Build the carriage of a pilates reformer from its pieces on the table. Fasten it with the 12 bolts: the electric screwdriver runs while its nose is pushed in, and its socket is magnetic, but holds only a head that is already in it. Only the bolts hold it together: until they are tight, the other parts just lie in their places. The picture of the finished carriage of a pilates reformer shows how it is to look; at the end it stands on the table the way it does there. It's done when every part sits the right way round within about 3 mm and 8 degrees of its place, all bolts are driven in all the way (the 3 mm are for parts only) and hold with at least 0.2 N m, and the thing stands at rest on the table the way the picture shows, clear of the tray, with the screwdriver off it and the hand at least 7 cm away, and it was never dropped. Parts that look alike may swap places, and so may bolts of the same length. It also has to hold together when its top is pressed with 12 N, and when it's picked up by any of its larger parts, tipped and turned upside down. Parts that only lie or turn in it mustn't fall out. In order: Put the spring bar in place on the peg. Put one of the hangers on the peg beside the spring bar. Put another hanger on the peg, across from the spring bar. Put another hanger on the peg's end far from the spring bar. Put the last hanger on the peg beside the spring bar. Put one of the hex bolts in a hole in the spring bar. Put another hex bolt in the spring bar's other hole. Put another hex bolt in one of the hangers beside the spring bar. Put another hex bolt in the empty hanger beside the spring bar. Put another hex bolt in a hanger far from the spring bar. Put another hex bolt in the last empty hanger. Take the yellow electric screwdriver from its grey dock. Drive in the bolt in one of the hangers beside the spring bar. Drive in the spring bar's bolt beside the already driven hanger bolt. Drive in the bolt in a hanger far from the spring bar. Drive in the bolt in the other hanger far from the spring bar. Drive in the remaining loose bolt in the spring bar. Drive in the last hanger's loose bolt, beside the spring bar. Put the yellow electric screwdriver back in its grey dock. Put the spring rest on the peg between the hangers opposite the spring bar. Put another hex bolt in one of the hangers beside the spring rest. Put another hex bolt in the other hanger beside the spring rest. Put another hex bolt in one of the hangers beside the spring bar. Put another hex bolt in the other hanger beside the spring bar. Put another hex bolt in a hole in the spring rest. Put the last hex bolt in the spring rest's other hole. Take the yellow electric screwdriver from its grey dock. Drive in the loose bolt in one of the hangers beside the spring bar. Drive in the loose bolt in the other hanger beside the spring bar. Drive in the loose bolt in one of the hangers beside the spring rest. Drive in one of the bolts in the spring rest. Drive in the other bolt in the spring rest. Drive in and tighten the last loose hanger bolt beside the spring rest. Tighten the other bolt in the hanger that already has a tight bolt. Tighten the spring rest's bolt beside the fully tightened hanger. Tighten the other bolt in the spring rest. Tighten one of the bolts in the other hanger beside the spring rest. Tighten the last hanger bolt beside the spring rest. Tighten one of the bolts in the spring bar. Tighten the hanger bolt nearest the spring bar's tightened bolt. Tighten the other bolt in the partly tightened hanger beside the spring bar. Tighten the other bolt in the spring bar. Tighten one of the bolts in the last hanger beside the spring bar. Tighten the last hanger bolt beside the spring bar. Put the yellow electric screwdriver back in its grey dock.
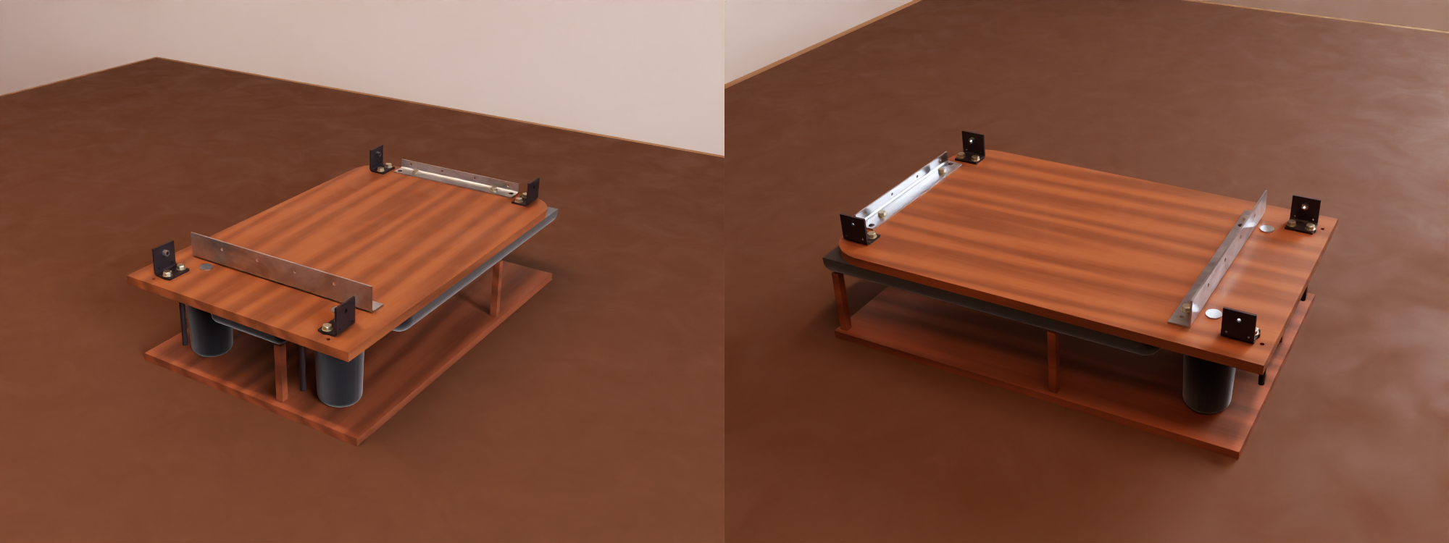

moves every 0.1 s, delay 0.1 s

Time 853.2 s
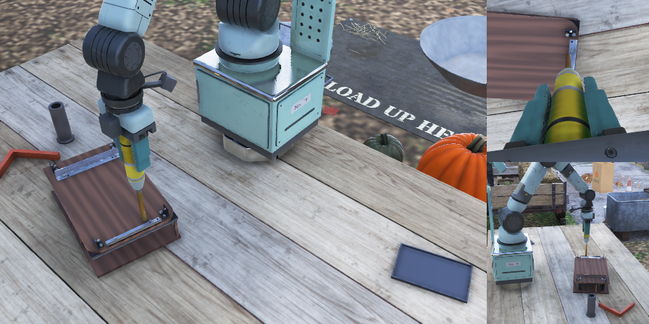C541 R450660431499600501575501434036e480547484

R507500499
R508500499
R507500500501500500500
hold
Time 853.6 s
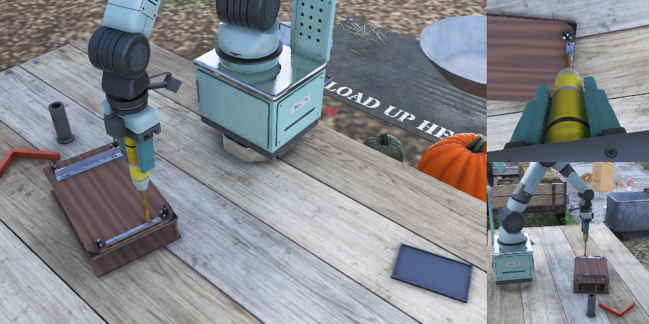C541 R452660430499600501575501434036e481547484

hold
hold
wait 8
R500501500
hold
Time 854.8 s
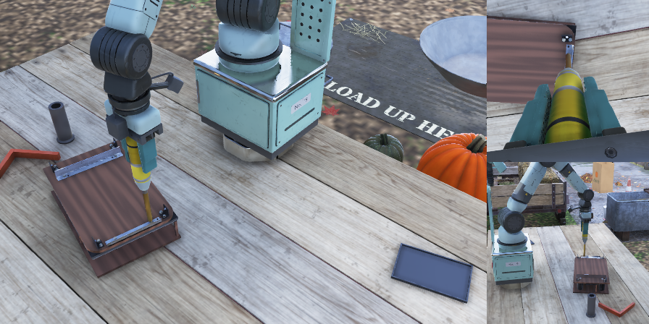C541 R453660430499600502575501434036e482547484

R500501500
hold
hold
R501499500
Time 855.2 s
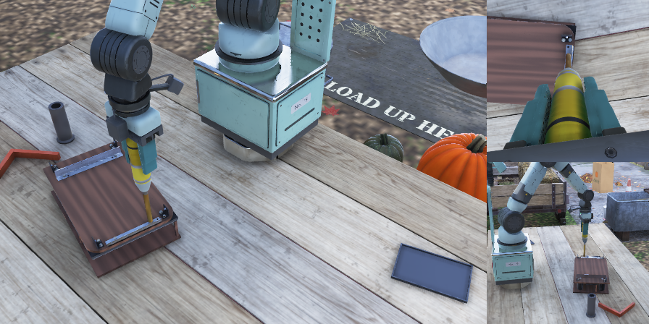C541 R453661430500600502575501434036e481547483

R501501501499500500500
R501503501
R500504501
R500504500
